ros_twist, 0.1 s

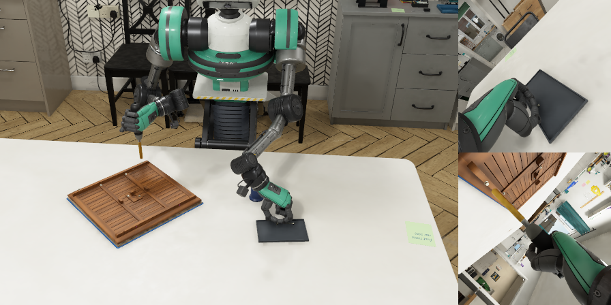R 371 -350 192, -2 -100 -2, 97 -1 -24, 0, tips 36 65 102, 20 38 69, 5 36 70, -8 29 68, -21 28 68. L 628 198 4, 1 5 -100, -17 -98 -5, 0, tips 18 -39 106, 19 -51 108, 7 -45 63, -10 -42 57, -22 -41 52. Base. Camera 1855 156 1027, -84 -7 -53, -9 100 0

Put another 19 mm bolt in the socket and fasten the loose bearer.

right_twist: {linear: {x: 0.000, y: 0.000, z: 0.000}, angular: {x: 0.00, y: 0.00, z: 0.00}}
right_gripper: {position: 0.000}
right_thumb: {thumb_x: 0.000, thumb_y: 0.000, thumb_z: 0.000}
right_index: {index_x: 0.000, index_y: 0.000, index_z: 0.000}
right_middle: {middle_x: 0.000, middle_y: 0.000, middle_z: 0.000}
right_ring: {ring_x: 0.000, ring_y: 0.000, ring_z: 0.000}
right_little: {little_x: 0.000, little_y: 0.000, little_z: 0.000}
left_twist: {linear: {x: 0.001, y: -0.002, z: 0.039}, angular: {x: 0.00, y: 0.00, z: 0.00}}
left_gripper: {position: 0.000}
left_thumb: {thumb_x: 0.000, thumb_y: 0.000, thumb_z: 0.000}
left_index: {index_x: 0.000, index_y: 0.000, index_z: 0.000}
left_middle: {middle_x: 0.000, middle_y: 0.000, middle_z: 0.000}
left_ring: {ring_x: 0.000, ring_y: 0.000, ring_z: 0.000}
left_little: {little_x: 0.000, little_y: 0.000, little_z: 0.000}
cmd_vel: {linear: {x: 0.000, y: 0.000}, angular: {z: 0.00}}
